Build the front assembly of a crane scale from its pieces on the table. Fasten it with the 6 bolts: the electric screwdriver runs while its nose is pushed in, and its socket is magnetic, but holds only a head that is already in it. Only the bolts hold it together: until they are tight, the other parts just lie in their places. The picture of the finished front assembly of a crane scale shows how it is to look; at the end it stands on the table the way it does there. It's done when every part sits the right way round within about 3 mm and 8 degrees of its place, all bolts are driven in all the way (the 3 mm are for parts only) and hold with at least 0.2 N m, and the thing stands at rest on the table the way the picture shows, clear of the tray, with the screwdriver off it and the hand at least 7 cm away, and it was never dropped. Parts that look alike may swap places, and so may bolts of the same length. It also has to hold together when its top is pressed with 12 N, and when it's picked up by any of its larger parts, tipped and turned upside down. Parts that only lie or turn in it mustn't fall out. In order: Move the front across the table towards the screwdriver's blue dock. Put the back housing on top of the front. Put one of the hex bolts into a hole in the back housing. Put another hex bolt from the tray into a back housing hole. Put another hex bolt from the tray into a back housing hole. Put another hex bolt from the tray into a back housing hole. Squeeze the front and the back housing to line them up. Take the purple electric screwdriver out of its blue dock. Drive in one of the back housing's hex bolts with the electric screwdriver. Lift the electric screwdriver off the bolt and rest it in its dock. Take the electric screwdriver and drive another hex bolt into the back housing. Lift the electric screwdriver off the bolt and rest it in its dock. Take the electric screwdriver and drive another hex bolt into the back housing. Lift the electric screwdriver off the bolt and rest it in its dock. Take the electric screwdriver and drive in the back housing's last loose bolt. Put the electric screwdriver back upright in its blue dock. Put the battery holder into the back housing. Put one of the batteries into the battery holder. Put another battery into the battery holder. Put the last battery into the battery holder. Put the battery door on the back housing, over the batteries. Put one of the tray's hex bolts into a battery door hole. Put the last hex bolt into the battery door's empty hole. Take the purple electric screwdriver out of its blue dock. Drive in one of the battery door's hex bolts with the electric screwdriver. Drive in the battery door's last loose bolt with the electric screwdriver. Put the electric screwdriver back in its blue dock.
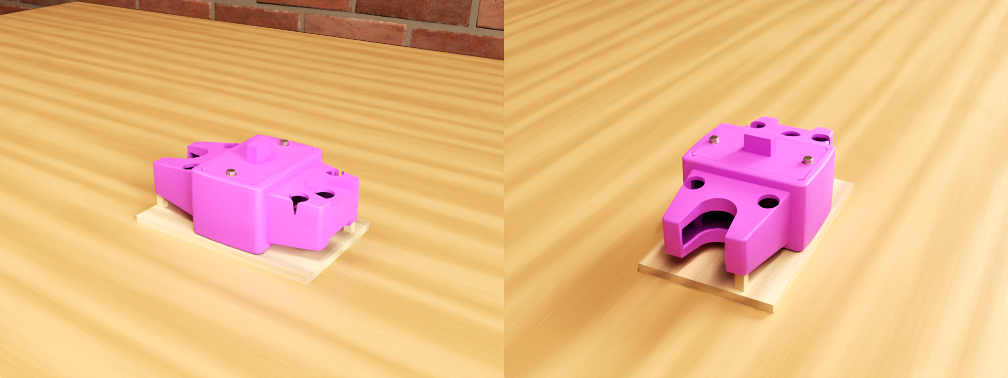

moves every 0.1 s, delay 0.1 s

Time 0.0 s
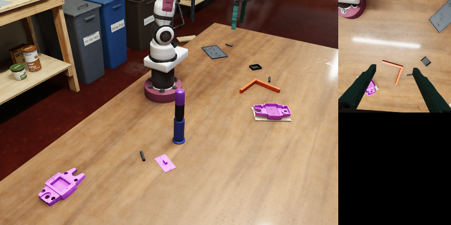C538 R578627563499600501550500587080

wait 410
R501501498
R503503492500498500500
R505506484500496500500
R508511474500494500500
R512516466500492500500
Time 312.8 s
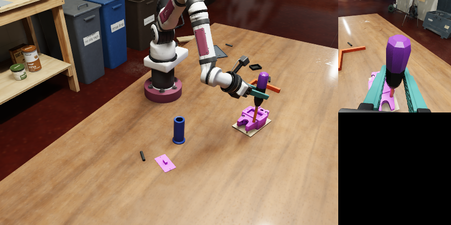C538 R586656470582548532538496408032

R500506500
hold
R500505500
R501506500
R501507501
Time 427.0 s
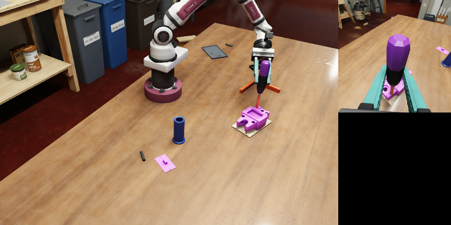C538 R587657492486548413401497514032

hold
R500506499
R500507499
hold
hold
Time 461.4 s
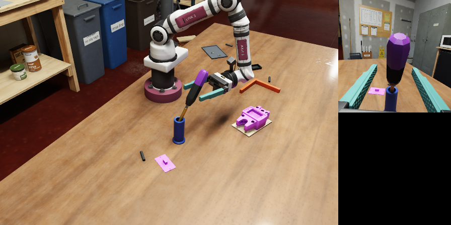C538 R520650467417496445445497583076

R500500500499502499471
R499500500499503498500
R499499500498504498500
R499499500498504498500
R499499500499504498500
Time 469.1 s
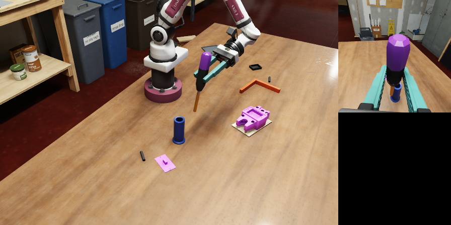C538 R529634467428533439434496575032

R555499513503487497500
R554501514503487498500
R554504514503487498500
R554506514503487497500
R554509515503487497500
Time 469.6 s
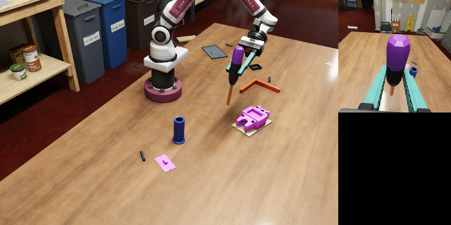C538 R560634474447541426418496556032

R554511515503487498500
R554513515503487498500
R553515514504488498500
R545521512503489498500
R534527509502491499500
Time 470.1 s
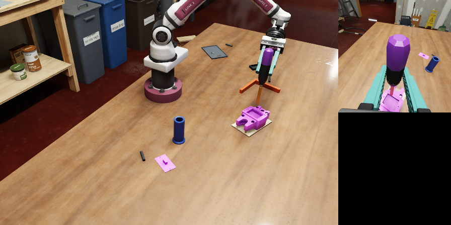C538 R585639481464547419408496539032

R520526506501494499500
R509520503
R503512501
R501505501
hold
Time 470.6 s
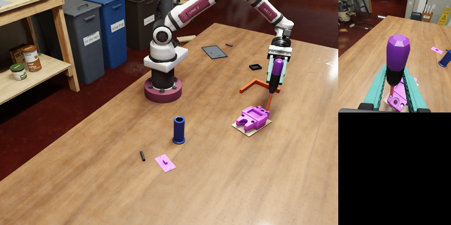C538 R595650483471549417405496531032

hold
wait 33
R500500500
R501502500
R501504501
R501504501
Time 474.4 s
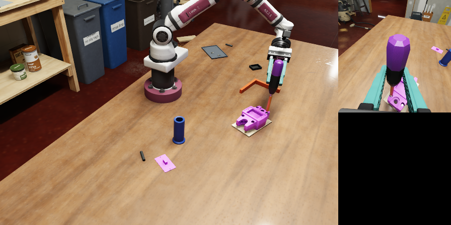C538 R595651484471549417405497531032

R500502500
hold
hold
hold
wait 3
R500501501
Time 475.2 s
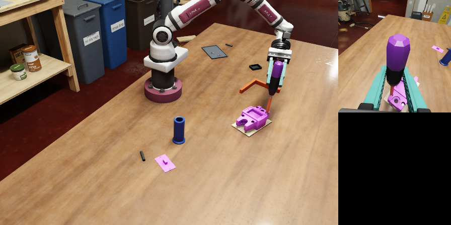C538 R595653484472549417405497531032

R500504501
R500505501
hold
hold
hold
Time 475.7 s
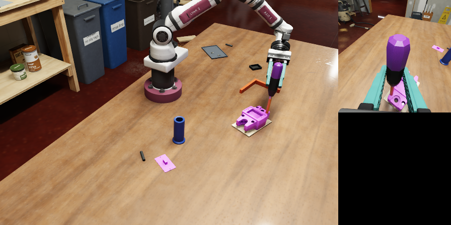C538 R595654484471548417405497531032

hold
R500500500501500500500
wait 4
R500501500
hold
R501502501
R500502501
R499501501
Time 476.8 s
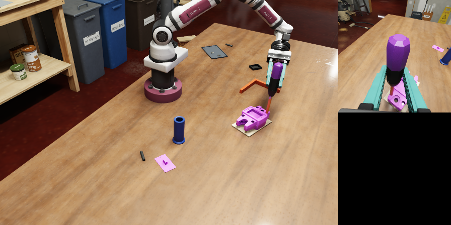C538 R595654484471548417405496531032

R499501500
R499501499
R500501499
R501501499
R502501500
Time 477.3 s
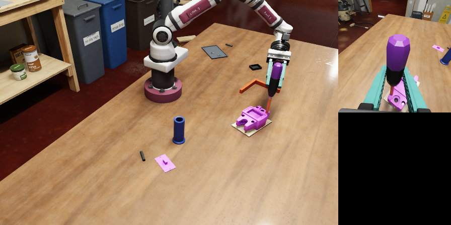C538 R595654484472549417405497531032

R501501501
R500501502
R499501502
R499501500
hold
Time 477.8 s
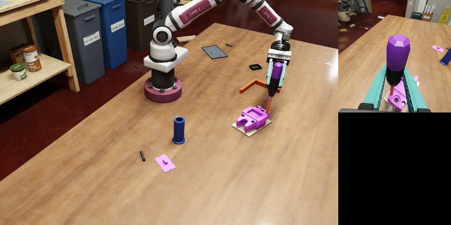C538 R595654484471548417405497531032

hold
R500501500
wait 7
R500503500
R500505500
R500505500
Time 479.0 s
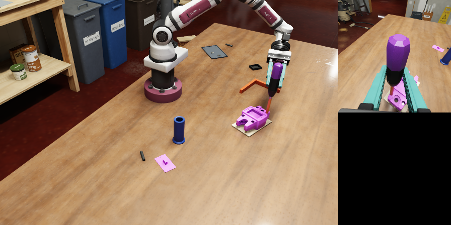C538 R595654484471548417405496531032

R500505500
R500505500
R500505500
R500505500
R500506500
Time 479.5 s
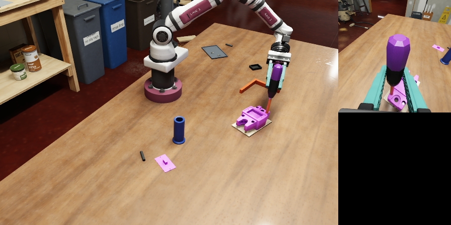C538 R595656484471548417405496531032

R500506500
R500507500
hold
hold
hold
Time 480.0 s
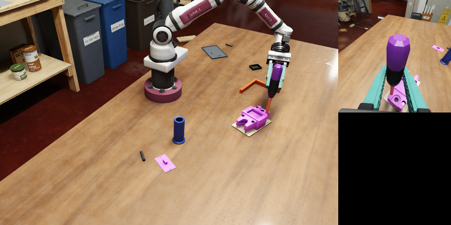C538 R595656484471547417405496531032

hold
R500507499
hold
R499507499
hold
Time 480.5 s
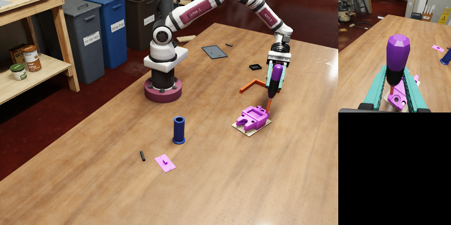C538 R596656484471547417405496531032

hold
R500507499
hold
hold
hold
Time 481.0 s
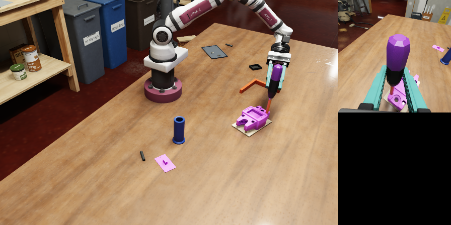C538 R595656484471548417405496531032

R500507500
hold
hold
R499507499
hold
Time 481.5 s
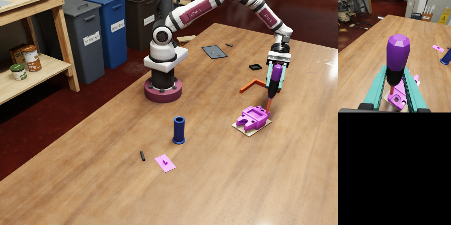C538 R596656484471547417405496531032

hold
hold
hold
R500507499
hold
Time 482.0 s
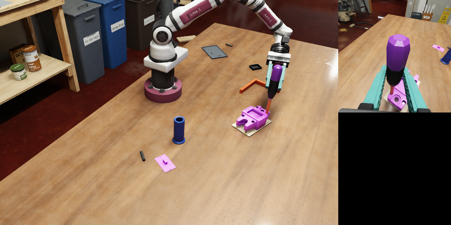C538 R595656484471548417405496531032

hold
hold
hold
hold
R500507500
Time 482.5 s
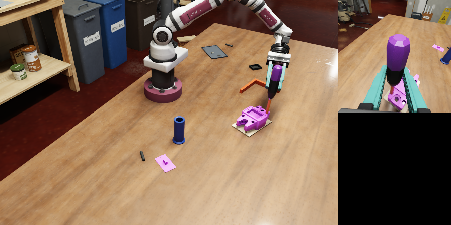C538 R595657484471548417405496531032

hold
hold
R499507499
hold
hold
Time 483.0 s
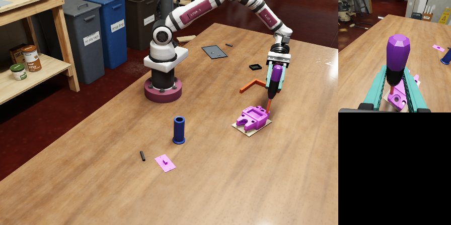C538 R596657484472547417405496530032

hold
R500508499
hold
R500507500
hold
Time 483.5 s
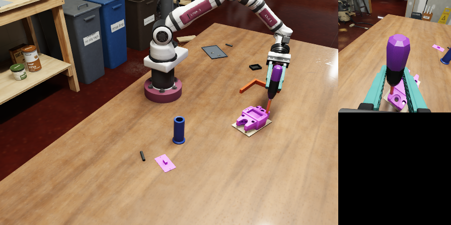C538 R595657484471547417405496531032

hold
hold
R499508499
hold
hold
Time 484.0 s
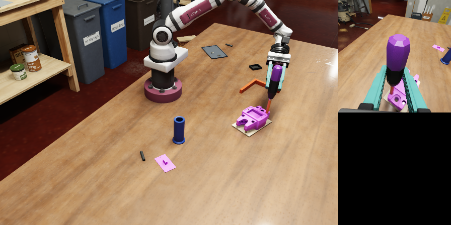C538 R595657484471547417405496531032

R500507499
hold
hold
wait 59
R499505499
R499500499
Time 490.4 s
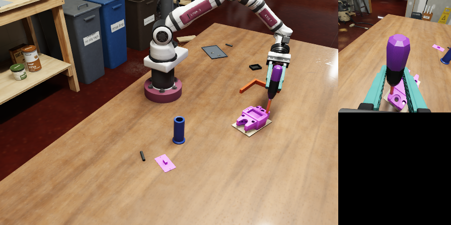C538 R595657484471548417405496531032

R500497500
R500496500500500500500
R501497502499500500500
R501498503498500501500
R502498503497500501500
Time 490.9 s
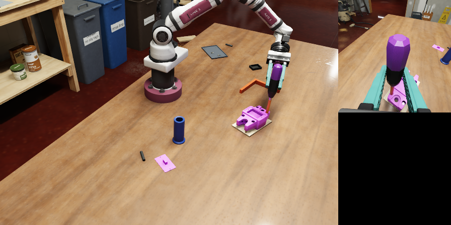C538 R595656484471548417405496531032

R501498503497500501500
R501499503
R500499502498500500500
R500500501499500500518
R500500500
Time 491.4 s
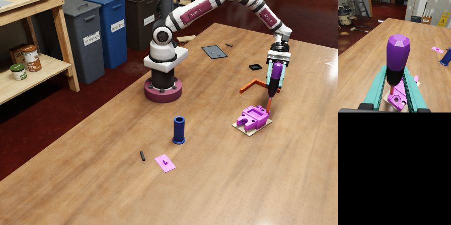C538 R596655486471544415405497531032

hold
hold
hold
hold
hold
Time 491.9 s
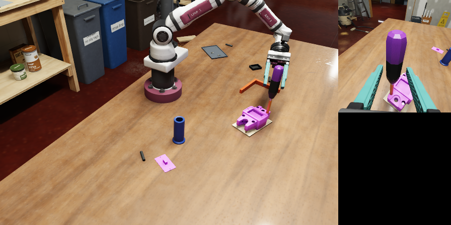C538 R596655486471544415405497531050

hold
hold
hold
hold
hold
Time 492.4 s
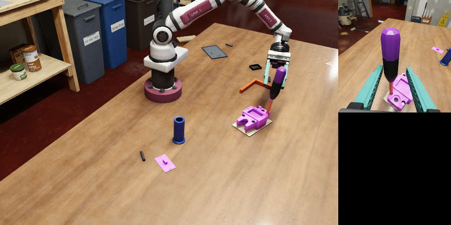C538 R596655486471544415405497531050

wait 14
R500500499501500500500
R500500498502501501500
R500501496503501501500
R501501495504500500500
R501500495504500500500
R501500496504500501500
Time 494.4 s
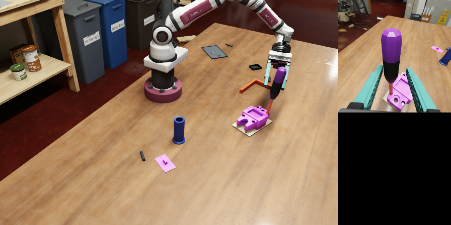C538 R596656484470547417405495531050

R501501496504500501500
R500501496504500500500
R500500496503500500500
R501500496503501501500
R501500497503501501500
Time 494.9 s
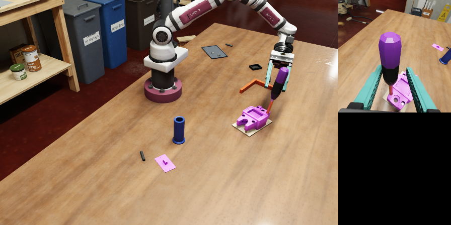C538 R596656482469553421405491531050

R501500498502500500500
hold
hold
R499500500500500500460
R499500500500500500460
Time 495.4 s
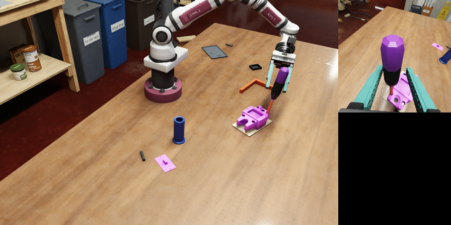C538 R597656481469555422406490531050

R500500500500500500460
R500500500500500500460
R500500500500500500490
R500500500500500500490
R500500500500500500490
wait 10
R500500501
R500500502499500500500
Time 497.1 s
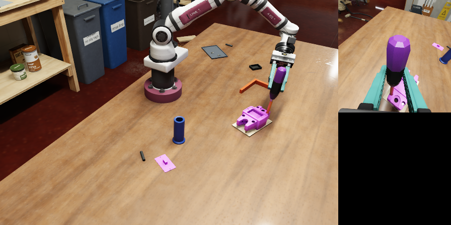C538 R597656481469555422405490531032

R499500503498500500500
R499500503498500500500
R499500503498500500500
R500500504497500500500
R500500504497500501500
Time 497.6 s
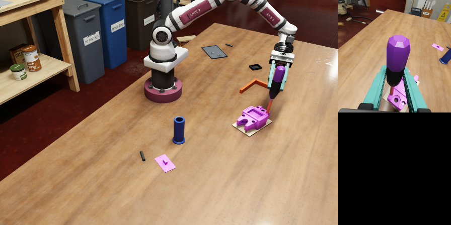C538 R596656482469552420405492531032

R500500503498500500500
R499500503498500500500
R499500503498500500500
R499500503498500500500
R499500503498500500500
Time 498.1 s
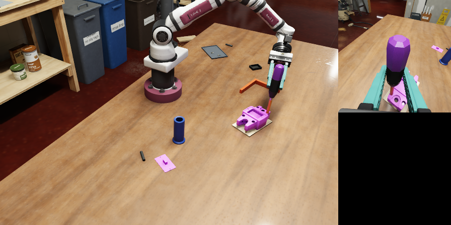C538 R596656484470547417405494531032

R499500504498500500500
R499500504498500500500
R500500503498500500500
hold
R500500501500500501518
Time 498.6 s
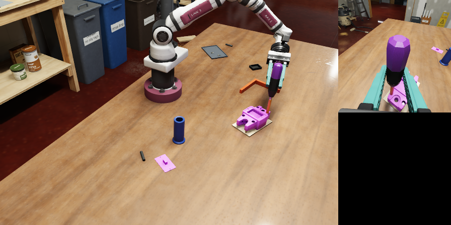C538 R596655486470543415405497531032

hold
hold
hold
hold
hold
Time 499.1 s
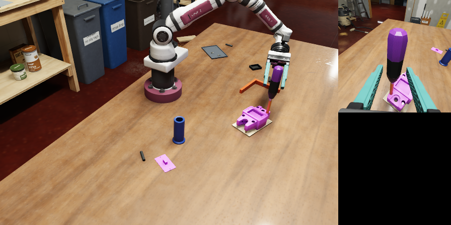C538 R596655486470543415405496531050

hold
hold
hold
hold
hold
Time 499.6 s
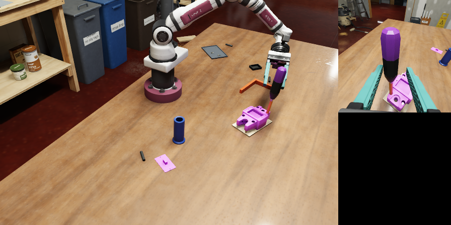C538 R596655486470543415405496531050

hold
hold
hold
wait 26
R500501499
R499506497501500500500
